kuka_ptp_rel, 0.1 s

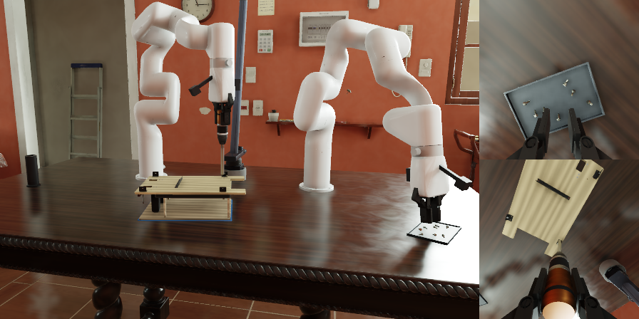R joints 2 -13 51 117 10 71 97, 300 36 277, 1 0 -100, -75 -66 -1, 34. L joints -62 15 21 136 -15 21 13, 426 637 51, 13 11 -99, 67 -74 0, 26. Camera 1505 368 386, -96 -22 -19, -22 97 1

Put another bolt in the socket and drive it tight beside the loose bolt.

R: PTP_REL {A1 0.00, A2 0.00, A3 -0.02, A4 0.13, A5 0.00, A6 -0.12, A7 -0.04}
R: GRIP(23.8)
